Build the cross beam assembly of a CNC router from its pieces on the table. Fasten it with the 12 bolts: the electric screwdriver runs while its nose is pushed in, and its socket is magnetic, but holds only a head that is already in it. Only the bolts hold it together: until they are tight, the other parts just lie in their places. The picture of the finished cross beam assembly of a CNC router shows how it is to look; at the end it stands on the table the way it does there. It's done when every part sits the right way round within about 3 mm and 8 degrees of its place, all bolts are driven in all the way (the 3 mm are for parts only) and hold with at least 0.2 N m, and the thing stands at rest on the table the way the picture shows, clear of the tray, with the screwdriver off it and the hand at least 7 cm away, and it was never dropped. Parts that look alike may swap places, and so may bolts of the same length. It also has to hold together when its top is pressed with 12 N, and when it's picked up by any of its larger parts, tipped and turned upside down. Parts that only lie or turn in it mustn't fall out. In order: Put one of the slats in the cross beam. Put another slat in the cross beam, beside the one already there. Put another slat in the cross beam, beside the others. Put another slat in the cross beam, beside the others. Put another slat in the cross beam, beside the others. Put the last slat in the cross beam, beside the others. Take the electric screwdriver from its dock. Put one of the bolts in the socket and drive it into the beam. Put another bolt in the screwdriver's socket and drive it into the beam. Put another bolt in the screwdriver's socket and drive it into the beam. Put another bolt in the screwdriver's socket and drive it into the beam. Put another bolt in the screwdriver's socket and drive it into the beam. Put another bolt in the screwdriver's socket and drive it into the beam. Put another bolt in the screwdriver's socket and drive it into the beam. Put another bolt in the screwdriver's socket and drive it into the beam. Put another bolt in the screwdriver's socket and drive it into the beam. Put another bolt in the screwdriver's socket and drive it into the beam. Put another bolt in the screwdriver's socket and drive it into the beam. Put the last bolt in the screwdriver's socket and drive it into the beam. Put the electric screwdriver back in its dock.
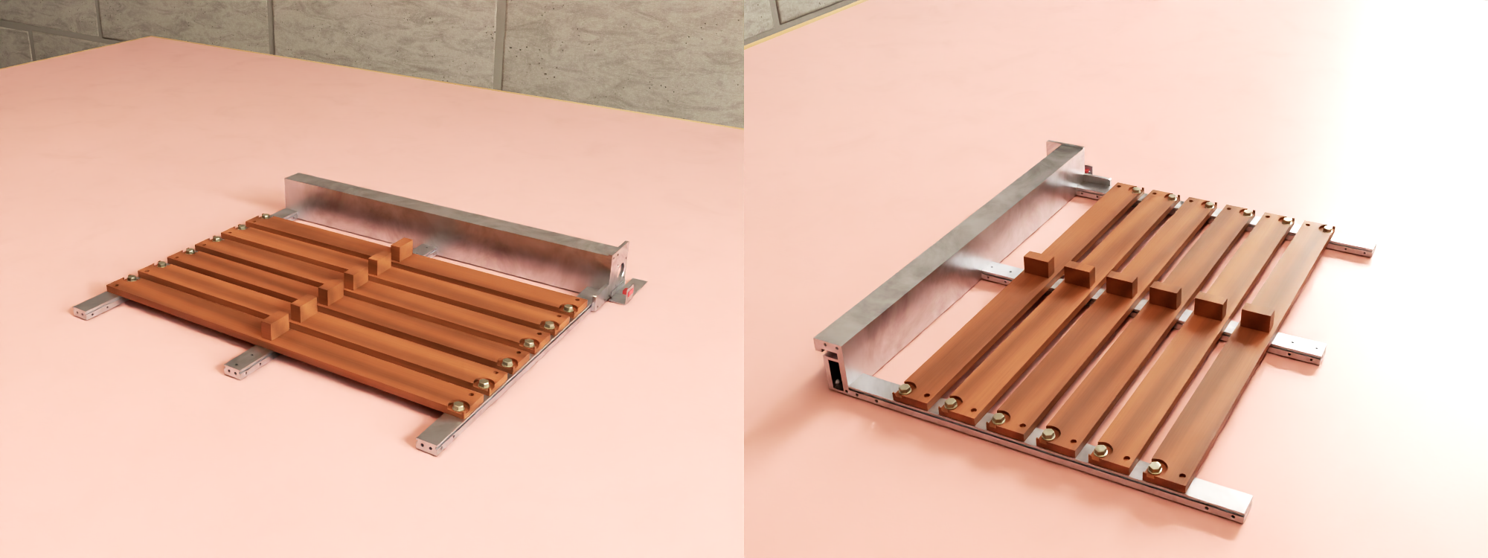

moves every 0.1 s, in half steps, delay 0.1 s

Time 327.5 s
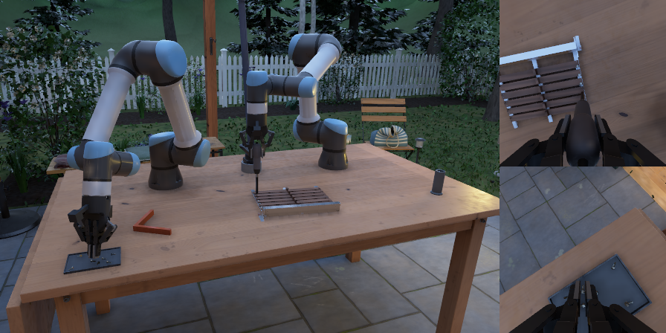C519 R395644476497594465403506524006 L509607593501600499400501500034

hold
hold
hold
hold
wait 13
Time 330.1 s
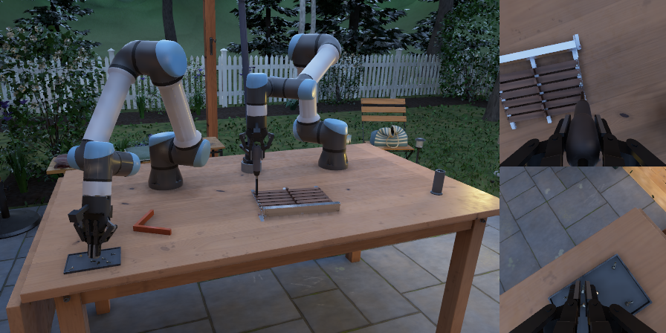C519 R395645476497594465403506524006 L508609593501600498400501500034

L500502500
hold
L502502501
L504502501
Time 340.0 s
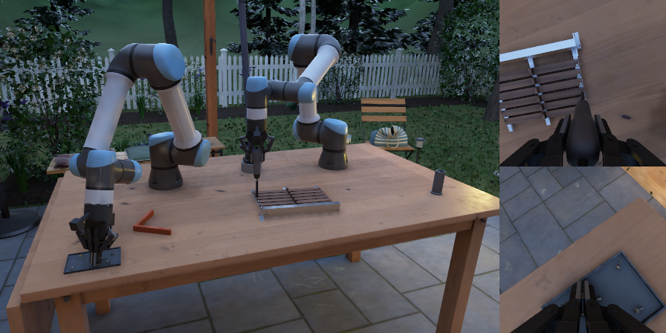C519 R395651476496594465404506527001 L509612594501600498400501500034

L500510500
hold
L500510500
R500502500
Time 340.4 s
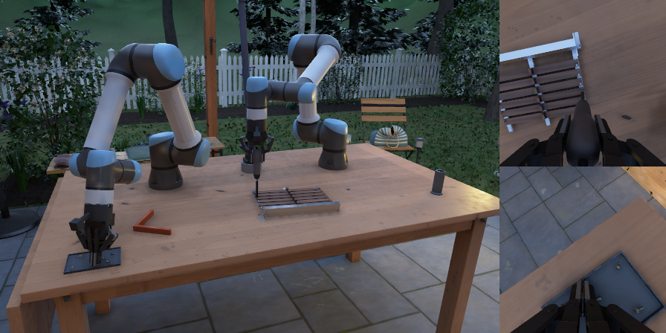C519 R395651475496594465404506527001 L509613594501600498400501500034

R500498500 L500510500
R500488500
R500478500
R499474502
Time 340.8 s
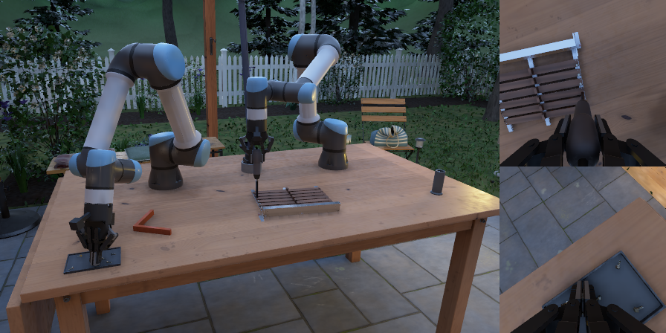C519 R396650476496594465404506527001 L509613594501600499400501500034

R499478502
R500486500
R501496498
hold
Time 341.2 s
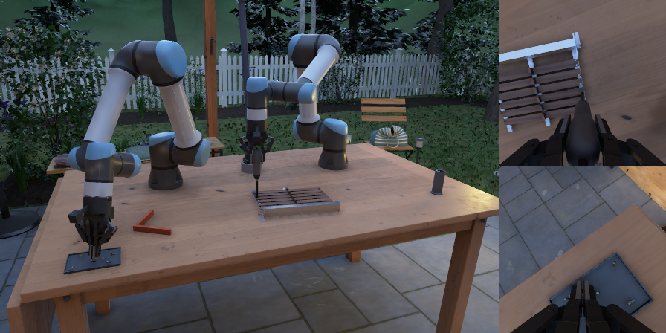C519 R395645476496594465404506527001 L509613594501600498400501500034

R500500500
hold
hold
hold
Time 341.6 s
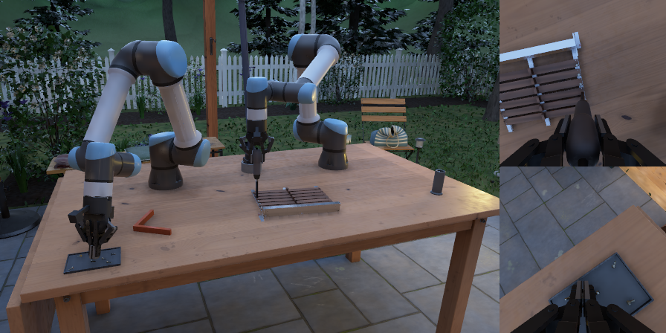C519 R396645476496594465404506527001 L509613594501600498400501500034

hold
hold
hold
hold
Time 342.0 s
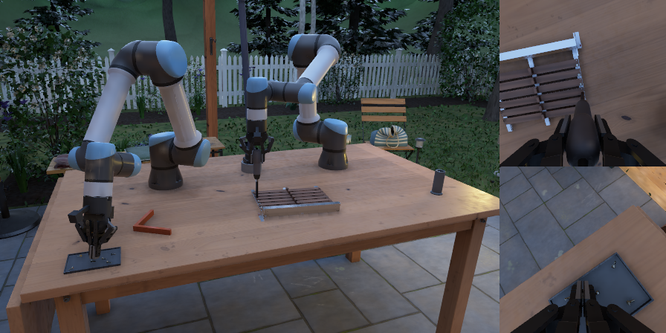C519 R396645476496594465404506527001 L509613594501600498400501499034

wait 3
L500506500
L500500500
R500498500 L502496501
R504494501502500501500 L506498502499500504500
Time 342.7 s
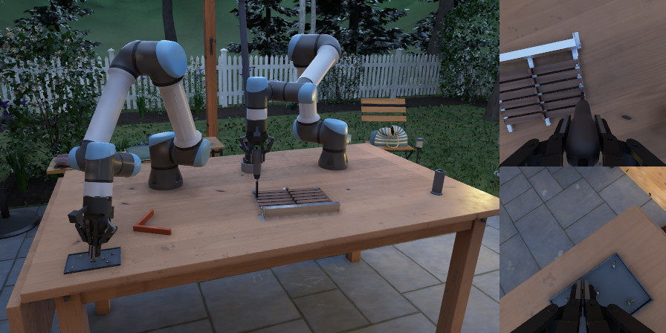C519 R396645476496594465404506527001 L509613594501600498400501500034

R511490505504500499500 L512500501500500508500
R524488517511500497500 L521500500500500515500
R540490528518500495500 L525502499501500519500
R556492537526498495500 L527502499501500519500
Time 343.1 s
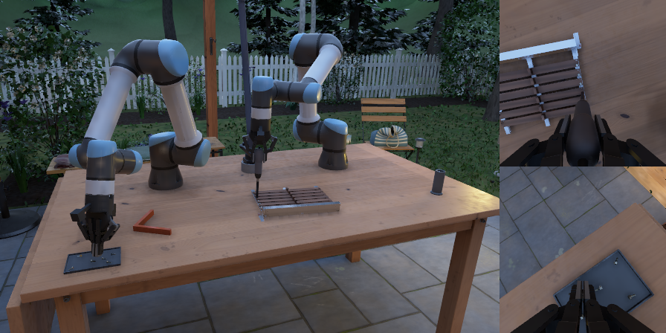C519 R398643477497595469404506528001 L511612594495600498400495500034

R568496546533496493500 L529504500500500521500
R576498553536498492500 L532504499500500523500
R583504559538498490500 L530506498500500521500
R587504560540496491500 L525506499501500519500
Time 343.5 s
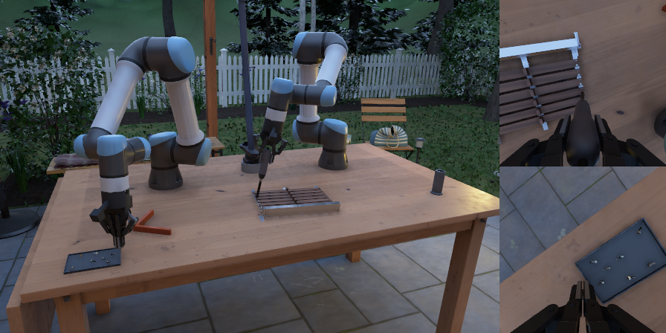C519 R412643487502599490404505527001 L518613594478598498402478500034

R585504560540496491500 L519504499499500516500
R583504557540496491500 L513502499499500512500
R585502560541496489500 L508498500500500508500
R583500559540496491500 L504494499
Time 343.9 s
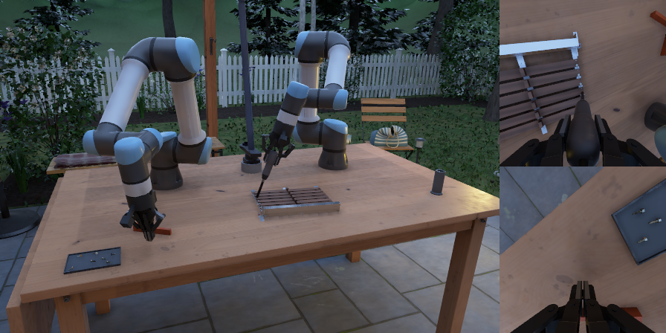C519 R430643500508598518403503526001 L522614594467594498406467500034

R581500559540498491500 L500490500
R583504559540496491500
R585504560540496491500
R587504560540496491500
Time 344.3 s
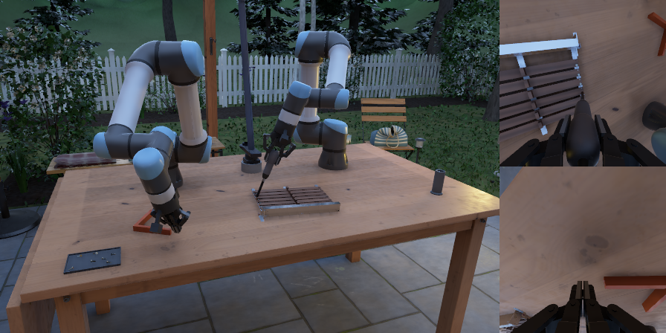C519 R448644513513588546403502524001 L523613594466594498406466500034

R584504562540496491500
R584504562540496493500
R581502559540498493500
R574502554535498493500
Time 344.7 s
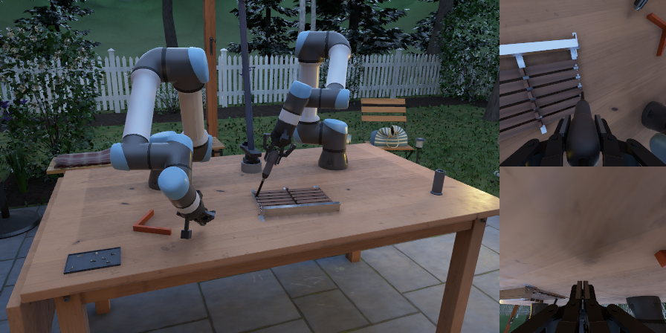C519 R466644526515571569402501521001 L523613594465594498406465500034

R562502545529498494500
R545504532522498496500
R528504518516500496500
R514502510
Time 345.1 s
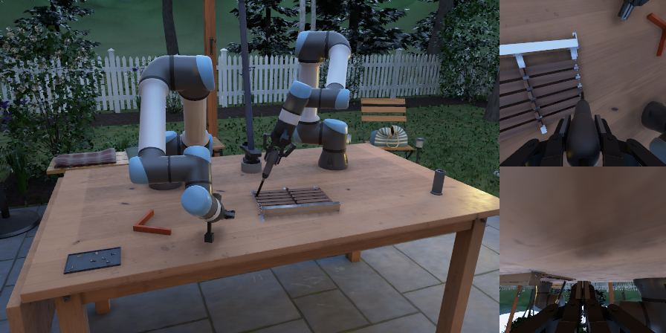C519 R480644536515555582402500518001 L523613594465594498406465500034

hold
R502500499
hold
hold
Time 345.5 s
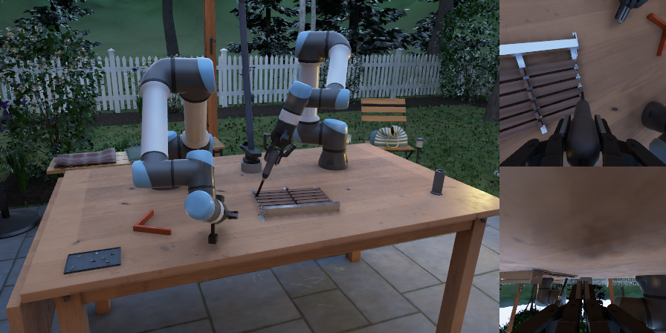C519 R482645537516551584402500519001 L523613594465594498406465500034

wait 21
L500496500
L500494500
L500490500
L497486497
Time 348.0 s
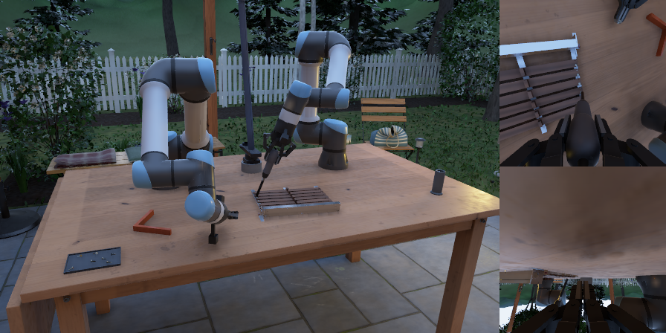C519 R482645537516552584402500519001 L523613594465594498406465500034

L491476487501498498500
L482472476500496494500
L467472462500492492500
L455474447501490490500
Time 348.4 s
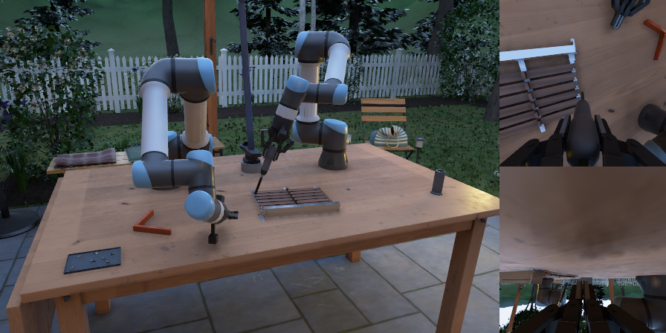C519 R482645537516552584402500519001 L520608590468595498405468498034

L445474436501488488500
L442474427500488485500
L442476425500488485500
L442478425499486487500
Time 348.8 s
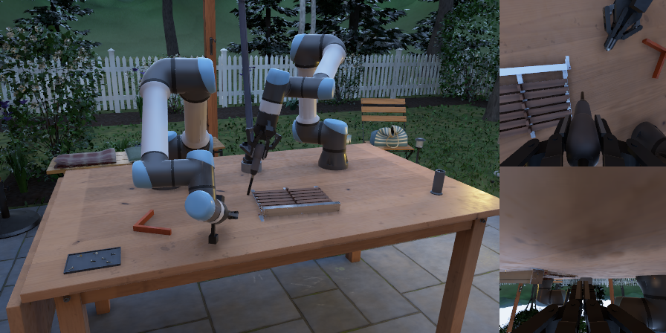C519 R482645537516552584402500519001 L508602575479598496403478489034

L441482423499486487500
L442484421502486486500
L440484418502486486500
L443486421502488486500
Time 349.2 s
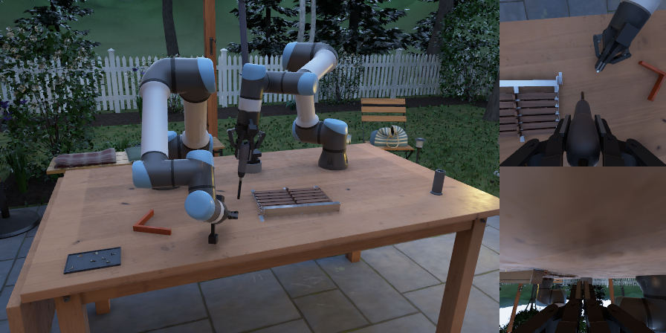C519 R482645537516552584402500519001 L495598558490599496403489478034

L449490425501488488500
L459498434503490490500
L468506453502492492500
L477510471
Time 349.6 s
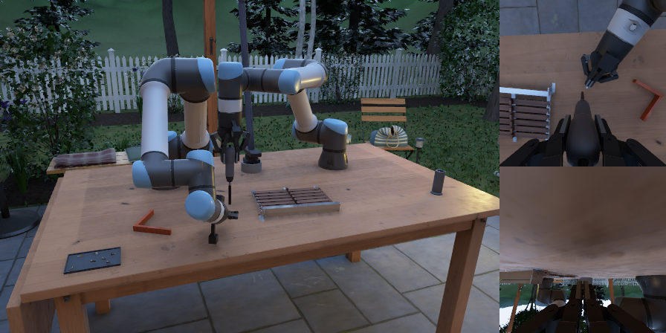C519 R482645537516552584402500519001 L485597543499600498404499470034

L488510484499498498500
L496508491
L499506498
hold
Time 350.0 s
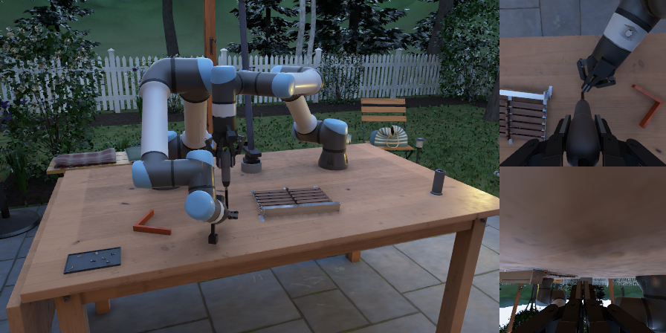C519 R482645537516552584402500519001 L483600540501600498405501469034

hold
hold
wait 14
L500500500
L500504500
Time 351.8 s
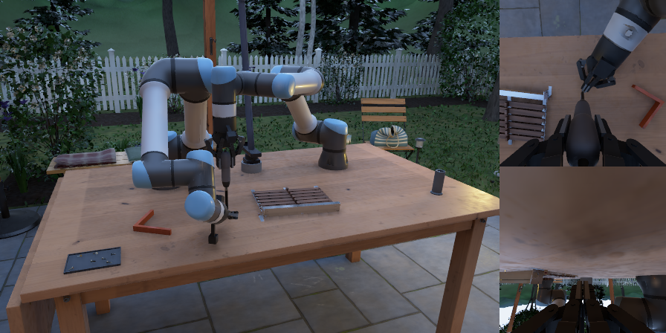C519 R482645537516552584402500519001 L483600540501600498405500469034

L500504500
L500502500
L500500500
hold
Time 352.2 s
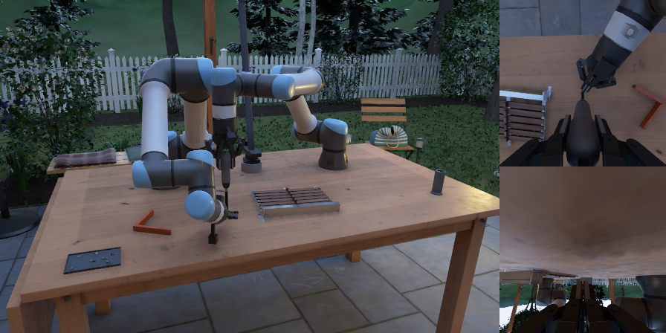C519 R482645537516552584402500519001 L483601540501600498405501469034

L500500500
hold
L500502500
hold
L500498500
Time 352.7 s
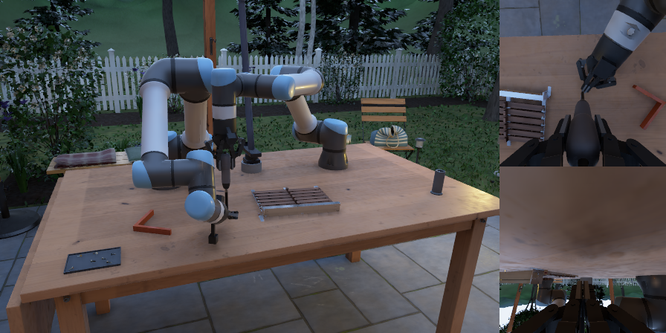C519 R482645537516552584402500519001 L483602540501600498405500469034

hold
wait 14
L496498499
L494500500
L496500499
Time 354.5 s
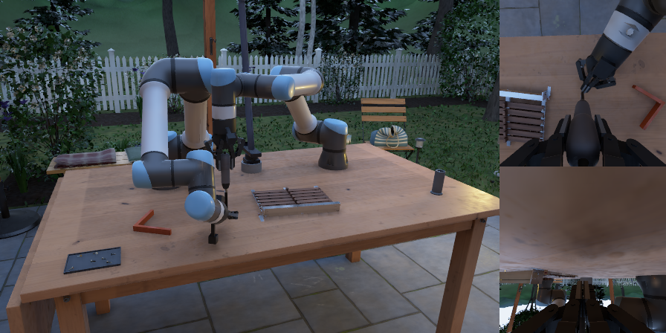C519 R482645537516552584402500519001 L482601540501600498405500469034

L501500496
hold
L504498501
R500498500 L501498504
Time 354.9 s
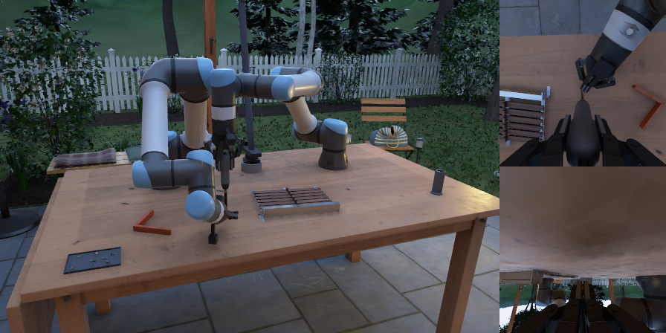C519 R482645537516552584402500519001 L482602540501600499405500469034

L499498504
L495500503
L496498501
L498496499
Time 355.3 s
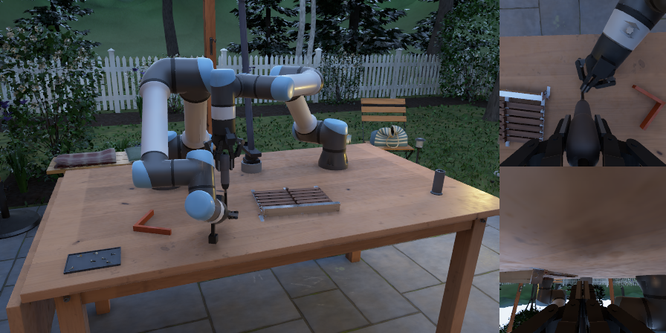C519 R482645537516552584402500519001 L482602540502600498405501469034

L501496498502498501500
L501498498502484501500
L502498501500468500500
L501498502500488500500
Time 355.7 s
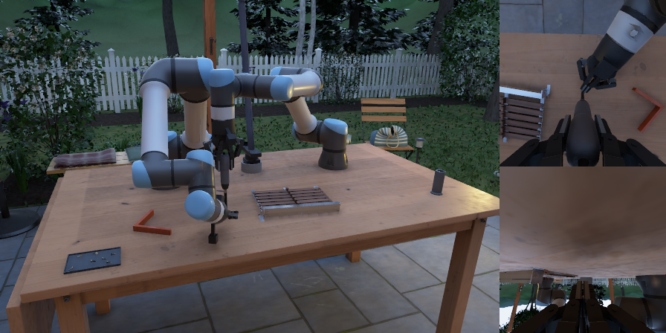C519 R482645537516551584402500519001 L482602540502600498408501461034

L501496502500522500500
L500498500500542500500
L500496500502544501500
L500498500502520501500
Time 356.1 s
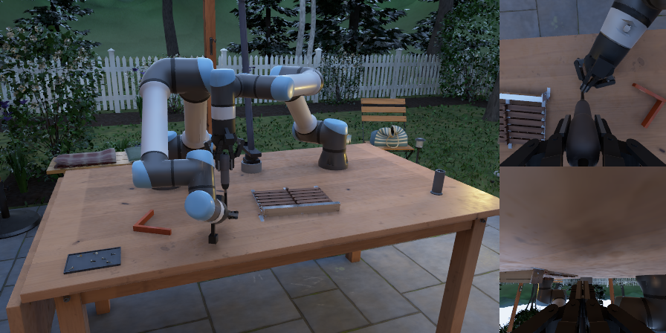C519 R482645537516551584402500519001 L482602540501600498403501477034

L502498501500488500500
L501498502500474500500
L500498500500476500500
hold
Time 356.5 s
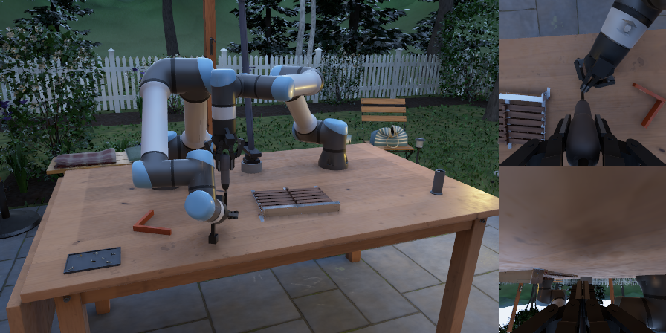C519 R482645537516551584402500519001 L482602540501600498405500470034

L500498500501500498500
L500498500500504500500
hold
hold
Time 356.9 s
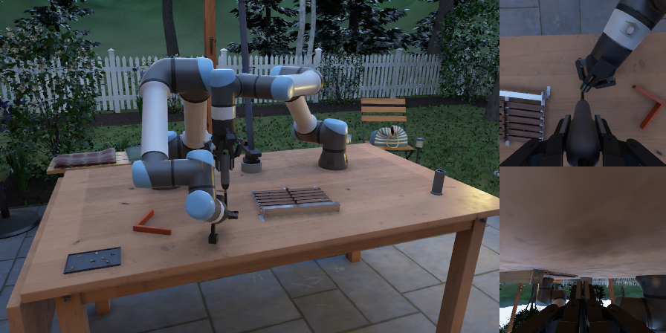C519 R482645537516552584402500519001 L482602540501600498405500469034

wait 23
R500502500500500500514
R500502500500500500505
hold
hold
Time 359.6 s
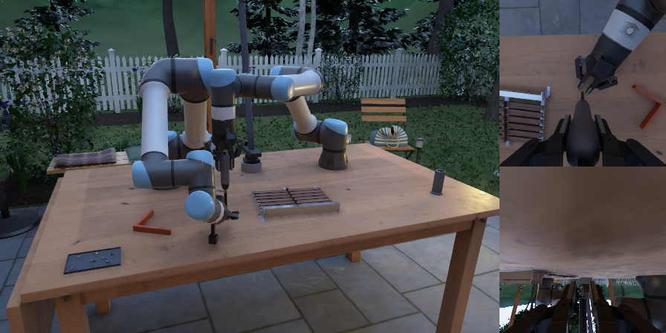C519 R482645537516551584402500519018 L482602540501600498405500469034

hold
hold
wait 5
L500492500
R499500498 L501486502
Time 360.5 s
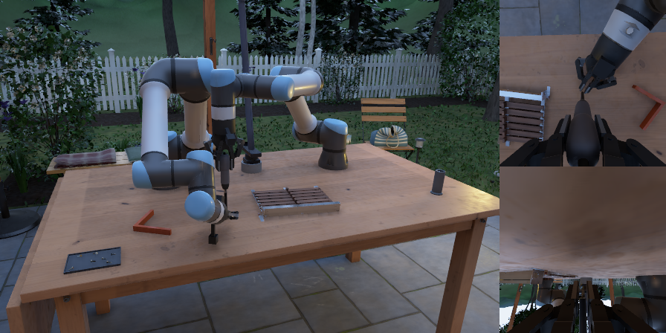C519 R482645537516552584402500519011 L482602540501600498405500469034

R498500493 L504478509500502500500
R494500486498498499500 L509476519500504500500
R484500475494492500500 L516478538500506500500
R476498462489484501500 L525484557500508500500
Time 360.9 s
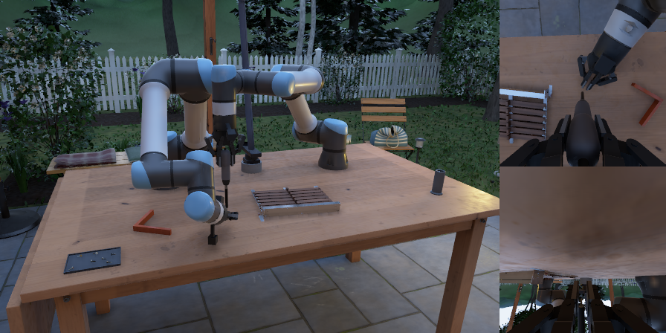C519 R481645535516552584402501518011 L483598542501600498405500470034

R457498452480470503500 L530492575500510500500
R440498447472456502500 L536502585500512500500
R429496444465446498500 L537504590501514498500
R420494444460440493500 L538504592502514499500
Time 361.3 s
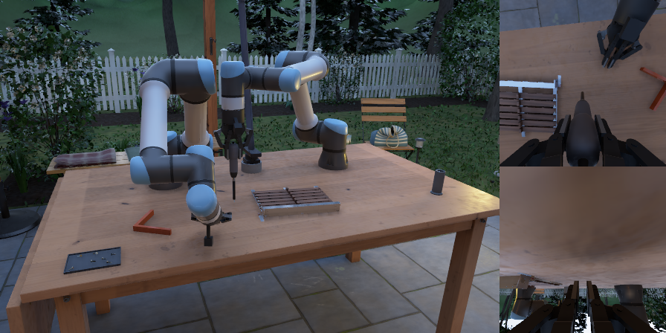C519 R472645526499563577400501497011 L489597557501600497403500477034

R413492442458436488500 L538506594502514501500
R410492443458434486500 L536508592500514500500
R409494447460434480500 L536508592501514498500
R410496449463434477503 L537508590501514498500
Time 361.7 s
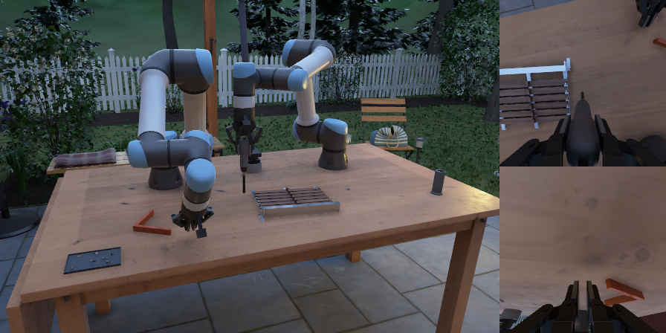C519 R454644513476584550412503453011 L498599578500600497401500488034

R408496451467434472503 L533510580502512499500
R406496450468434468495 L532514571502510499500
R404496450473434465500 L524520553501508498500
R402494449478434462500 L515522535500506500500
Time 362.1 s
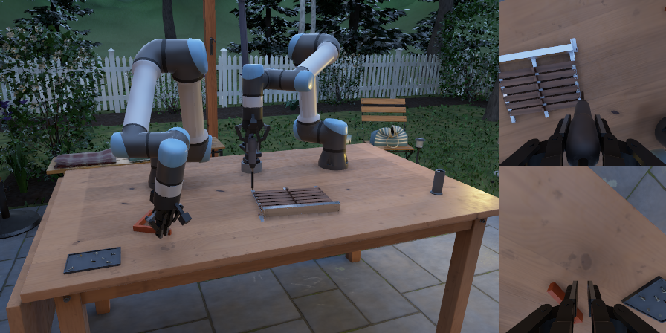C519 R434643502481597516444503417008 L505602595500600498400500497034

R399494446484434460500 L507520521
R401494447489436457500 L502514509
R402498449495438459500 L501508502
R406500452499442460500
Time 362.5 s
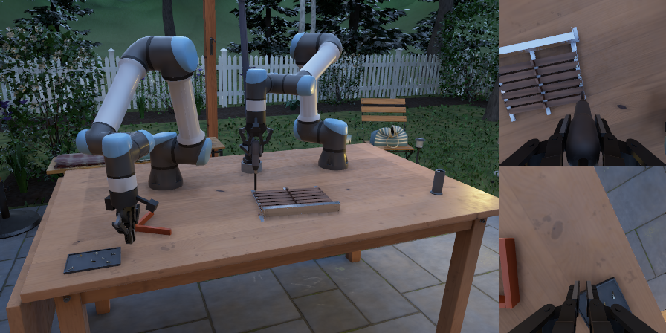C519 R413642491507600501490501400009 L507607601500600498400500500034

R422506461502452465500
R438512470503462474500
R458514480504476485500
R478512490502488492500
